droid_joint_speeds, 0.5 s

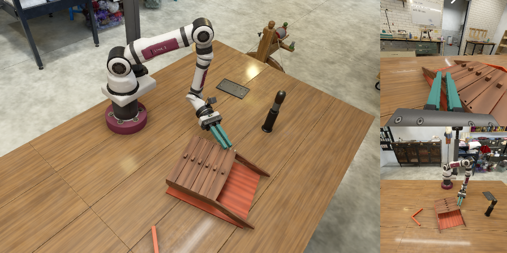R joints -46 60 125 -146 99 -25, 420 121 88, 93 -32 -18, -33 -94 0, 10. Camera 682 -484 829, -41 56 -72, 75 65 8

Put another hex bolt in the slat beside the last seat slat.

[-0.20, -0.07, 0.00, 0.29, -0.05, 0.16, 0.87]
